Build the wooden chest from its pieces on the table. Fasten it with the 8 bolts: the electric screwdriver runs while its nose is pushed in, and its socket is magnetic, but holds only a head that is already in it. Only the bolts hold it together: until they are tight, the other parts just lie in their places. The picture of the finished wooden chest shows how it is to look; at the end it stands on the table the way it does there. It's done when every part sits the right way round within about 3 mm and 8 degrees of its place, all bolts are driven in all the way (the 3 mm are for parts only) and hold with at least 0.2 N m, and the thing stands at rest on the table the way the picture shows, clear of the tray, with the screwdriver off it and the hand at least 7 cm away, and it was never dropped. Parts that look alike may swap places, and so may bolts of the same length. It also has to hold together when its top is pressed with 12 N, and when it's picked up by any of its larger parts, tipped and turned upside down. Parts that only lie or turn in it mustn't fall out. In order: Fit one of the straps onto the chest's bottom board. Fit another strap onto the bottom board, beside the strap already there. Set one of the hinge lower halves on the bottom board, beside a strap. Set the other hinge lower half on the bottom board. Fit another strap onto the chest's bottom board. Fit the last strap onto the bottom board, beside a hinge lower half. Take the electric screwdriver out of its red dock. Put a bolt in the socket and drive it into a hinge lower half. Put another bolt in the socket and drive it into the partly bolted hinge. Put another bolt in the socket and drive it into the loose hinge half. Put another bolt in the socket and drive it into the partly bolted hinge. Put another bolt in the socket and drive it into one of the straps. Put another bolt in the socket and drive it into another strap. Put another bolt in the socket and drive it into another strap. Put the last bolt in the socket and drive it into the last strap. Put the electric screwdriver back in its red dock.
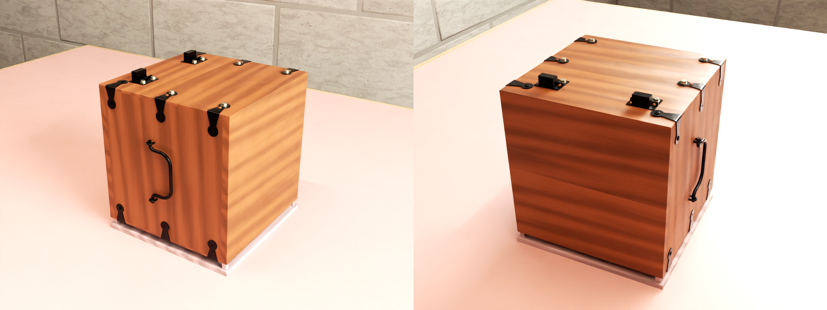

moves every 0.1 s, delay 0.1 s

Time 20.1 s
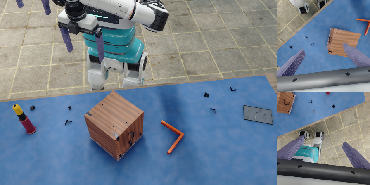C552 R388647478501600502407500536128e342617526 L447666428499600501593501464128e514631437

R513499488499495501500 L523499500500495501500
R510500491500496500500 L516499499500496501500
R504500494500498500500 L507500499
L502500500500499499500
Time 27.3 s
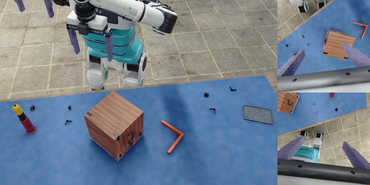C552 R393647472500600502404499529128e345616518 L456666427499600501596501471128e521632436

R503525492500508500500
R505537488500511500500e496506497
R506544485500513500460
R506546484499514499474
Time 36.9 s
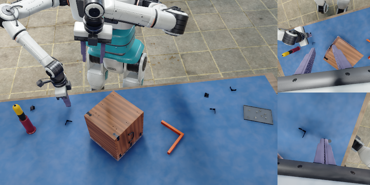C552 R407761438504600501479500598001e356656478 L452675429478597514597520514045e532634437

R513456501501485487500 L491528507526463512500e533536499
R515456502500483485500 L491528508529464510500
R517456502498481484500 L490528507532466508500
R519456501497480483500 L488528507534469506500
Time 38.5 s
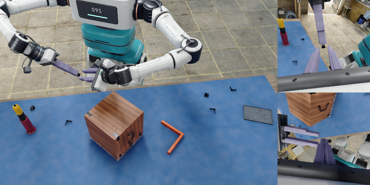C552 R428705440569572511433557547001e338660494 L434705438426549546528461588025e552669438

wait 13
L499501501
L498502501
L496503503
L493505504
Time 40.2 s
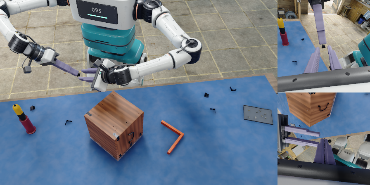C552 R427705440569572511433557547001e338660494 L433706438426549546528461588025e552669438

L493505505
L495504504
L497503502
L498502501
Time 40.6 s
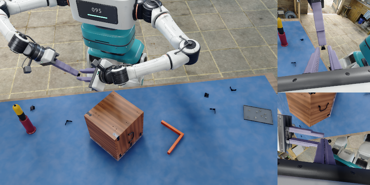C552 R427705440569572511433557547001e338660494 L430708440426550546528461588025e550670437

hold
L499500500
hold
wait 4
L500500500499500500494
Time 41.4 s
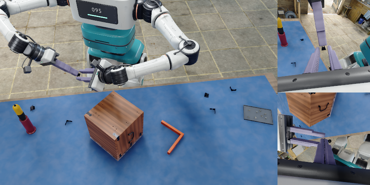C552 R427705440569572511433557547001e338660494 L430708440426550546528461588025e550670437

hold
hold
hold
hold
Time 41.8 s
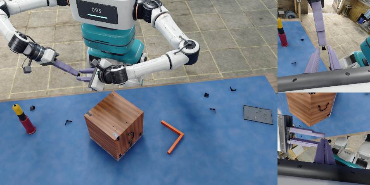C552 R427705440569572511433557547001e338660494 L430708440426550545528462588020e550670437

L500500500500500500494
hold
L500500500500500500495
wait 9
R500500500500500500514
R500500500500500500511
hold
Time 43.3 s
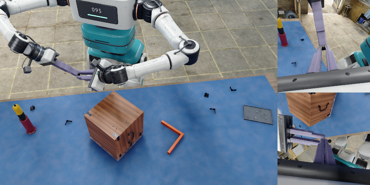C552 R427705440569572511433557547001e338660494 L430708440426550545528462588014e550670437

hold
hold
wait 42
R499498500
R497496500
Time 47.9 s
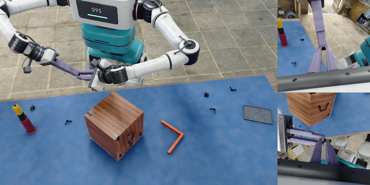C552 R427705440569572511433557547011e338660494 L430708440426550545528462588014e550670437

R493493499
R489490498
R486487497
R483491495499499503540 L503500498499500499500
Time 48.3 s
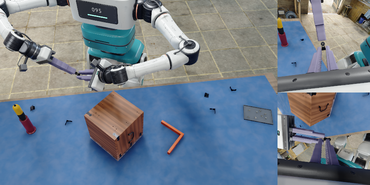C552 R424701439569572511433557547011e337659495 L430708440426550545528462588014e550670437

R480505490497497510540 L511499490495501497500
R480520486496496515540 L521499480491503494500
R483529486496495517540e513490486 L530499470487505491500
R486533487496494517540 L535499465484507489500
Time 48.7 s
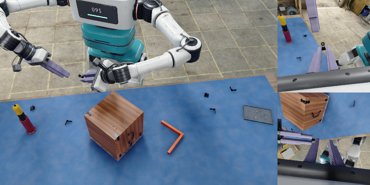C552 R416705434556582511422547541041e339656494 L436708434431559542529469591014e551667437

R490534487496495516539 L537497464484507489500
R493534487496495515500 L537496464484508488500
R494535488497495515500 L537497463484508487500e495479499
R494535489497495514500 L537498463484509487500
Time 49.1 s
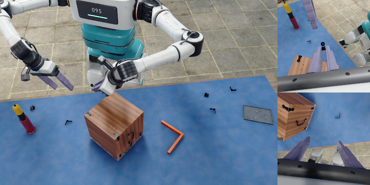C552 R412720429533594510410529532090e346655486 L453707418447578532535486593014e552660438

R494535489497495513500 L537499463485510487500
R495535490498496513500 L537499463486510486500
R495534491498496512500 L538499462486510485500
R495534492498496511500 L538501462486510485500
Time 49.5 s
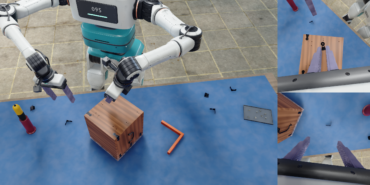C552 R410736424513599509404511524090e354657479 L469706402468593519547498588014e549653437

R495534493498496510500 L538504462486511485500e490488499
R496533495499497509500e517510489 L536509464487511484500
R496532497499498506500 L531516470489509486500
R497527497499499504500 L522521478492507489500
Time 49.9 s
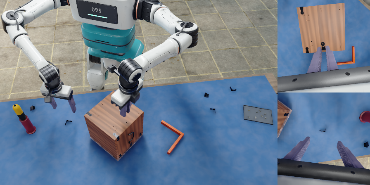C552 R408751421498600508402497519090e362662473 L486710387491600504560502580014e545648436

R499518499 L510519490496504494500
R500508499 L501511498
R499504500 L499506502
R500503500 L499504501
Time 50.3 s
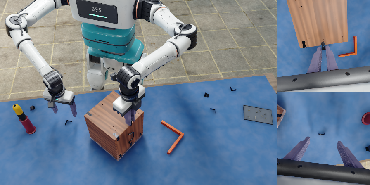C552 R407758421496600507402495518090e365666472 L490717383499600499564501577014e544650436

hold
hold
hold
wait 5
L500502500
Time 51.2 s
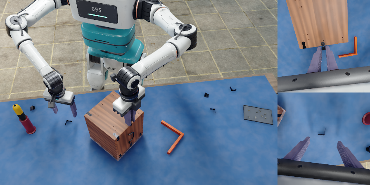C552 R407758421496600507402495518090e365666472 L490717383499600499564502577014e544650435

L500505500
L501510501
L501513501
L500513501
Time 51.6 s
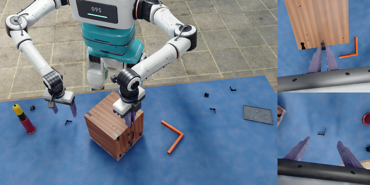C552 R407758421496600507402495518090e365666472 L490720383499600499564502577014e544651435

L499511501
L499506501
L499503501
hold
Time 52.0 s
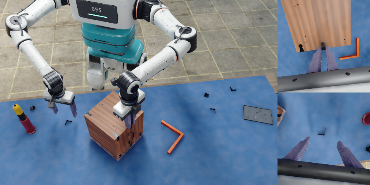C552 R407758421496600507402495518090e365666472 L490724383499600499564502577014e544653435

L500501501
hold
L500500500
hold
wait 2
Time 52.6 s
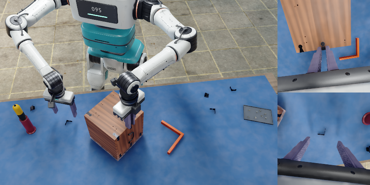C552 R407758421496600507402495518090e365666472 L489725384499600499564502577014e544653435

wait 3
L500501500
hold
L501501500
L501501500
hold
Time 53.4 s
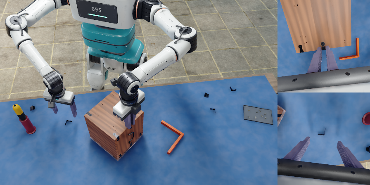C552 R407758421496600507402495518090e365666472 L489725384498600499564502577014e545653435

L500501500
hold
hold
hold
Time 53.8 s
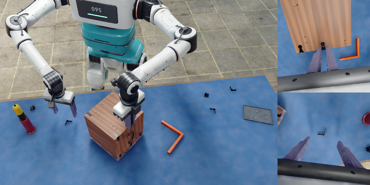C552 R407758421496600507402495518090e365666472 L489725384499600499564502577014e545653435

hold
hold
L500500500500500499514
L500500500500500499509
L500500500500500500500
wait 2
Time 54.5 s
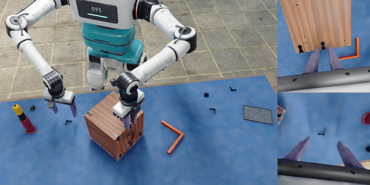C552 R407758421496600507402495518090e365666472 L489725384499600499564501577023e544653435

hold
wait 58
R499502497500499500460 L500499500
R498505493500499500460 L500495500
R497511486500500500460 L500489500
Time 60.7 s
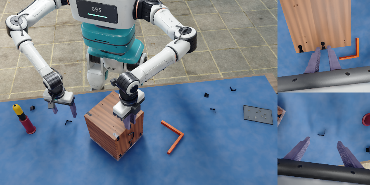C552 R407759420496600507402495517090e365666472 L489725384499600499564501577023e544653435

R495519478500500500460 L501483500
R495522479500499500460 L500481500
R497520489499499500466 L500482500
R499515497 L499487500
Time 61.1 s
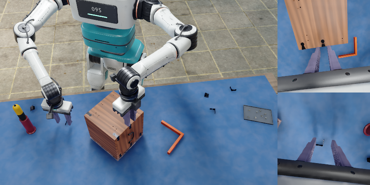C552 R405767412496600508402495517050e372673469 L490718384499600499564501577023e544651436

R499512500 L499491500
R500510500 L500496500
R500508500
R499505500
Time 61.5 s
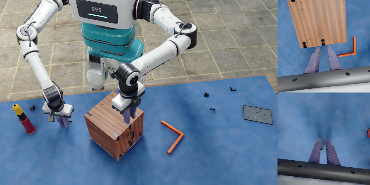C552 R405772412496600507402495517016e373677469 L489714384499600499564501577023e544649436

R499503500 L500500500
hold
hold
R500500500
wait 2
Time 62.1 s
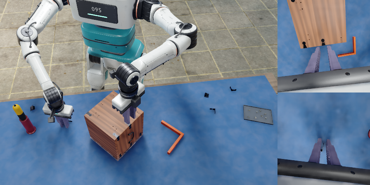C552 R405773412496600507402495517016e373678469 L489714384499600499564501577023e544649436

hold
R500500500500500500484
hold
hold
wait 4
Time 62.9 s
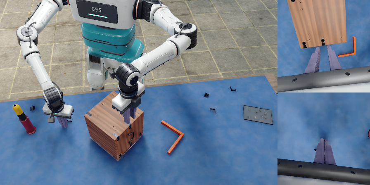C552 R405773412496600507402495517001e373678469 L489714384499600499564501577023e544649436

hold
hold
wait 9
R500498500 L498499503501502501503
R501496500 L494497509503506503500
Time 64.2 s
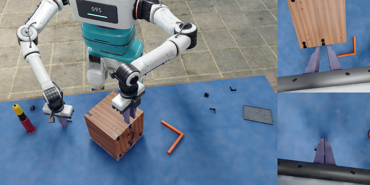C552 R405773412496600507402495517001e373678469 L489714384499600499564501577023e544649436

R502488500500503500500 L488493521505512506500
R504478501500507498500 L480489534508520510500
R510470506501516495500 L475486543510525513500
R517466512501530491500 L473486548510527515500
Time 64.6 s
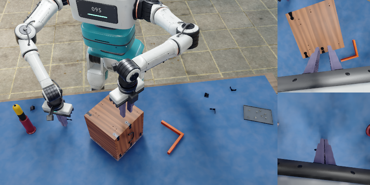C552 R406768412497600507402496522001e372674469 L484711393490599508578503563026e546650437

R522466515503539488500e475480511 L472488549509526517500
R524469515505542487500 L471489548507526518500
R525473515507542487500 L470491548506525519500
R525475515510542487500 L469494548506523520500
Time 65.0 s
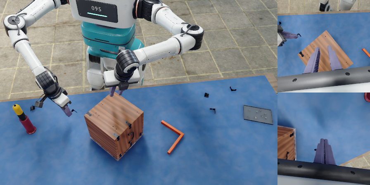C552 R414753418517598506428508569001e362666474 L472705415473593527594519528026e550653438

R524475514513541487500 L471500544505519518500
R522475514515540486500e484493512 L474511538503514513500
R522476514516539486500 L480515528502508508500e500510500
R522477514519538487500 L489512515501503504500
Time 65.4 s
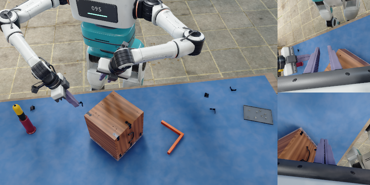C552 R425742424540591505485501599001e353663479 L460706434461582542591542503026e552660438

R524476514521537486500e488496510 L495507505
R525477514523536486500 L498504502
R524480515525535486500 L499503501
R522481515527533486500
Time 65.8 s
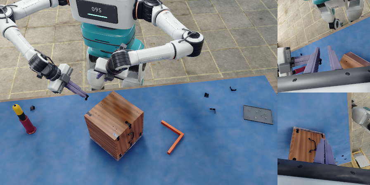C552 R435731431560580503538469587001e348661484 L457709438460580543589545500026e552660438

R521479514528531486500
R522479514530529486500
R522478515532528485500e493500508
R522478515533526485500
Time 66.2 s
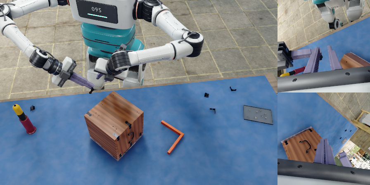C552 R444723437576564500559430539001e343662488 L457710438460580544589545501026e552660438

R520479513531522487500 L500500500
R517482512527517489500
R513488509520512491500
R508492506513507494500
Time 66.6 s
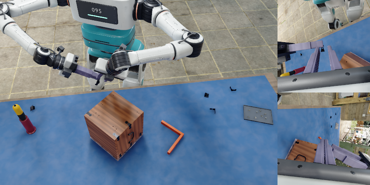C552 R453714443588548498547414482001e341662491 L457710438459580543589545501026e552661438

R504495503507503497500
hold
hold
hold
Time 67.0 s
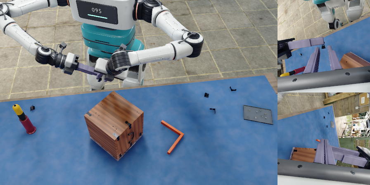C552 R455712445590543498541415467001e340663491 L457710438460580543589545501026e552661438

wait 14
L499501500
L498503501
L496507503
L495509504499500501500
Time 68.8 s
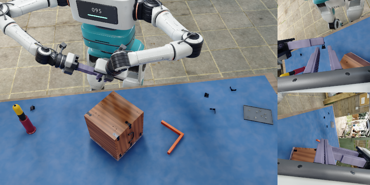C552 R455712445590544498541414468001e340663491 L456711438460580543589545501026e551661438

L496508503
L497506502500499500500
L498503502
hold
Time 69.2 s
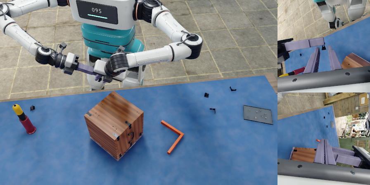C552 R455712445590544498541414468001e340663491 L454714440459580543589545501026e551663437

L500501500
L500501500
hold
hold
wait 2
